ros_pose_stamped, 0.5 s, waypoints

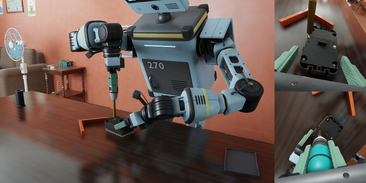R 512 -7 189, -2 2 -100, -70 -71 0, 35. L 486 35 43, -13 -85 -50, -99 15 0, 92. Base. Camera 1237 604 414, -80 -55 -25, -57 82 -1
right_pose: {position: {x: 0.5119, y: -0.0072, z: 0.1892}, orientation: {x: -0.925, y: 0.379, z: 0.011, w: 0.006}}
right_gripper: {position: 0.0348}
left_pose: {position: {x: 0.4861, y: 0.0347, z: 0.0431}, orientation: {x: 0.564, y: -0.658, z: 0.325, w: 0.378}}
left_gripper: {position: 0.0915}
base: {forward: 0.0000, left: 0.0000, turn_left: 0.000}

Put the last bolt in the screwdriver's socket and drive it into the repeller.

right_pose: {position: {x: 0.5112, y: -0.0073, z: 0.1901}, orientation: {x: -0.925, y: 0.379, z: 0.010, w: 0.006}}
right_gripper: {position: 0.0000}
left_pose: {position: {x: 0.4851, y: 0.0291, z: 0.0391}, orientation: {x: 0.563, y: -0.661, z: 0.322, w: 0.378}}
left_gripper: {position: 0.0515}
base: {forward: 0.0000, left: -0.0002, turn_left: 0.000}
